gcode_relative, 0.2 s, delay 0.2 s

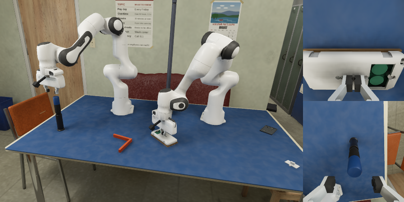R 448 -669 280, -1 -1 -100, -25 -97 1, 60. L 393 22 41, 0 0 -100, -69 -72 0, 3. Camera 1489 128 681, -92 -16 -36, -18 98 2

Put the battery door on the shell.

T2 G91 G1 X0.8 Y8.7 Z16.8 A-0.1 B0.1 C1.5 S6.6
